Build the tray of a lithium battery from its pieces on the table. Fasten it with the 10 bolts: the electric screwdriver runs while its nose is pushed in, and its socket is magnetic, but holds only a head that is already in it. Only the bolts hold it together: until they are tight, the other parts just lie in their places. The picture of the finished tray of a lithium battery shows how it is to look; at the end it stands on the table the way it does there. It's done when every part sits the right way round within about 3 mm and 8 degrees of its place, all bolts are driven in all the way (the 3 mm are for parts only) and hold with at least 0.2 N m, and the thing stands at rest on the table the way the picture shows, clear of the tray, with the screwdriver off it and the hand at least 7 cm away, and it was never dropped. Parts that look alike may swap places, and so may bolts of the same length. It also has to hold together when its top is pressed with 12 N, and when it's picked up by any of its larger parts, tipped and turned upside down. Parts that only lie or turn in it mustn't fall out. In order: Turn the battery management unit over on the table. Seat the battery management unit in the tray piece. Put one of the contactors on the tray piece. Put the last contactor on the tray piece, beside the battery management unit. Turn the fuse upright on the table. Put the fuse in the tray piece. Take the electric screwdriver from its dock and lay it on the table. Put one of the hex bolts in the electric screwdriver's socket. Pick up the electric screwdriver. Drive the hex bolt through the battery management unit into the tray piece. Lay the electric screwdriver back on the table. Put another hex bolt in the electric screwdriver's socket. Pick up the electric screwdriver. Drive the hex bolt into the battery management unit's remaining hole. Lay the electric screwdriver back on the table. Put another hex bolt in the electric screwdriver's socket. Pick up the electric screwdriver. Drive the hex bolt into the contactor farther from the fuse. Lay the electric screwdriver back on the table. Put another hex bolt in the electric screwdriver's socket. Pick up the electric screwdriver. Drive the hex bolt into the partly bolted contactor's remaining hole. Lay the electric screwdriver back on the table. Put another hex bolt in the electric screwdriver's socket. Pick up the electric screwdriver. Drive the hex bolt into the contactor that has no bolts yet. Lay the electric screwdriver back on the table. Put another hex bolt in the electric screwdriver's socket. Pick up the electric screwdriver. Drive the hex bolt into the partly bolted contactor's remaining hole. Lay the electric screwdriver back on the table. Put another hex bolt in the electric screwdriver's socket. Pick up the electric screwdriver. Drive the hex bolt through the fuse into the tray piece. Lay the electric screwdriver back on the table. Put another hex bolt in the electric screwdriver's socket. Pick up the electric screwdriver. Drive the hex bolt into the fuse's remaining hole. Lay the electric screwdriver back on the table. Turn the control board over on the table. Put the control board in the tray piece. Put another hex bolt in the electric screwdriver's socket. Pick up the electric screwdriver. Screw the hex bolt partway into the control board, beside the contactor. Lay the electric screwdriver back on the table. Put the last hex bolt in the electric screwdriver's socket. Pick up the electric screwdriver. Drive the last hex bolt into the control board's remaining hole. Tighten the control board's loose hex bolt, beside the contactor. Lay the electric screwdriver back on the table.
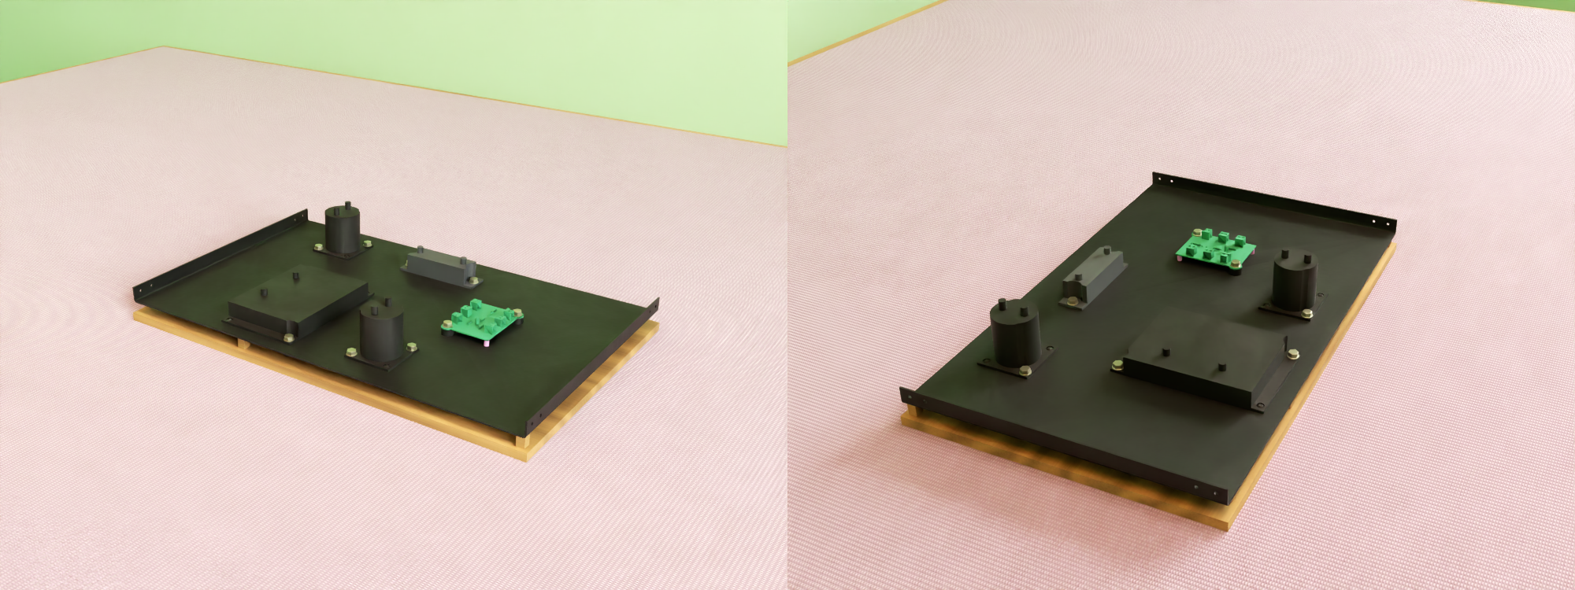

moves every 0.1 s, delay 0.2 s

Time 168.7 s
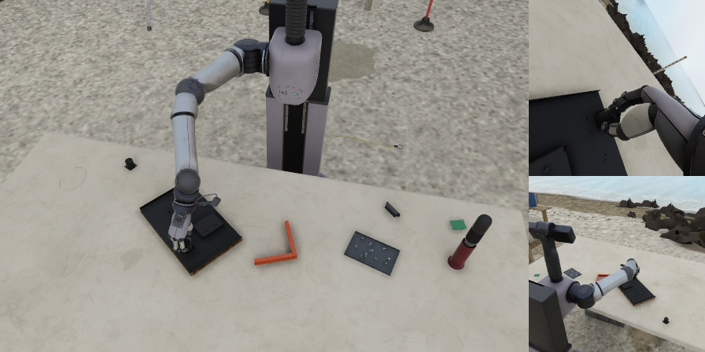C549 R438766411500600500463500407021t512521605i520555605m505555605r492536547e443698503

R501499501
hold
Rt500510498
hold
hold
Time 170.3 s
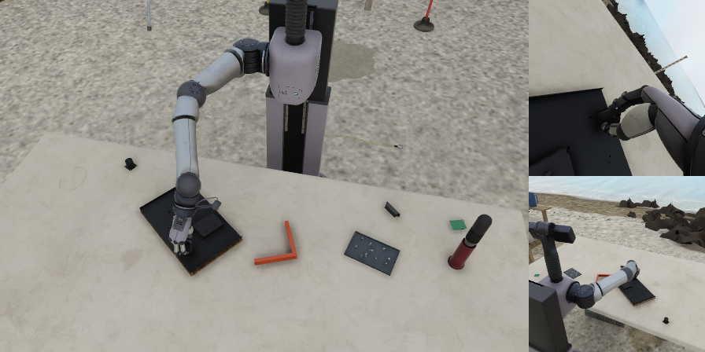C549 R438768411500600500463500407021t512521605i520555605m505555605r492536547e444699502

R501507502
hold
hold
hold
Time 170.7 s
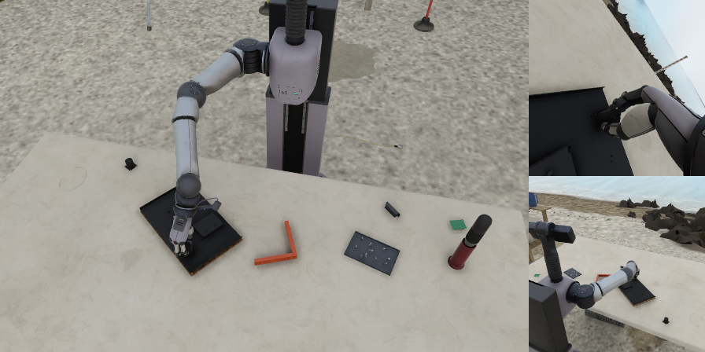C549 R438770411500600500463500407021t512521605i520555605m505555605r492536547e444699502

hold
Rt502511497
hold
hold
R501500501
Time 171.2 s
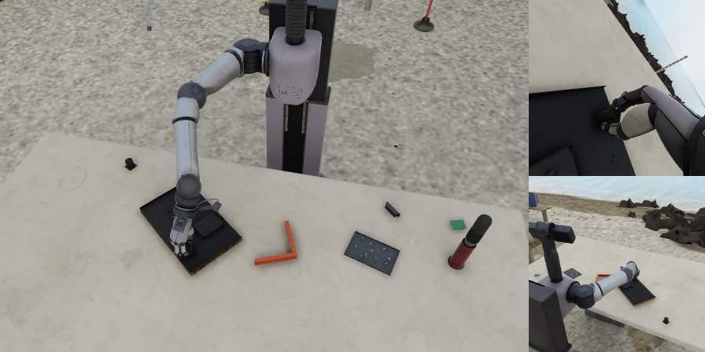C549 R438770411500600500463500407021t513521605i520555605m505555605r492536547e444700502

R501501501t500510498
R501502501
R501503501
R501503501
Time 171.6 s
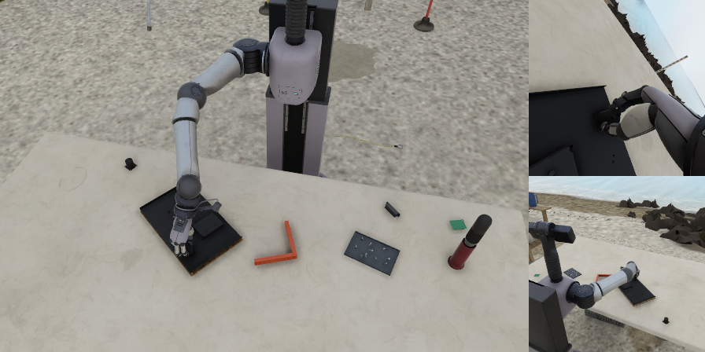C549 R438771411500600500463500407021t512521605i520555605m505555605r492536547e444700502

R501503501
R501503501
R501499501
hold
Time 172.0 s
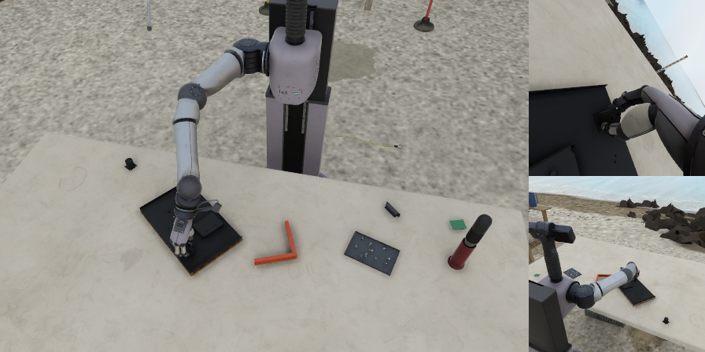C549 R438772411499600500463499407021t512521605i520555605m505555605r492536547e444700502

Rt501510498
Rt501509497m500495498
hold
hold
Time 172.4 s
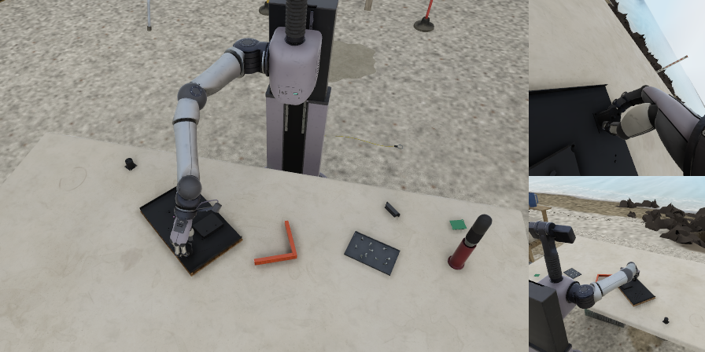C549 R438772411499600500463500407016t512524604i519553605m505554605r492536547e444700502

Rt501509498
hold
hold
R501499500
